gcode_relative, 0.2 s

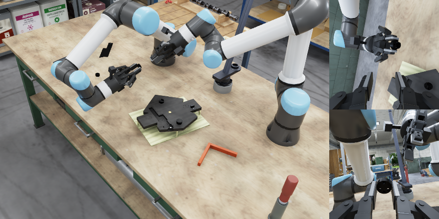R 458 -182 216, -94 12 33, 8 99 -13, 24. L 394 -100 293, 66 -38 -65, -74 -16 -66, 38. Camera 1241 849 1063, -53 -55 -64, -74 67 4

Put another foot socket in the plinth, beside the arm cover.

T1 G91 G1 X-6.3 Y24.6 Z14.7 A-6.1 B11.8 C-5.8 S0.0
T2 G91 G1 X0.2 Y-0.5 Z0.0 A0.2 B-0.4 C-0.4 S37.9
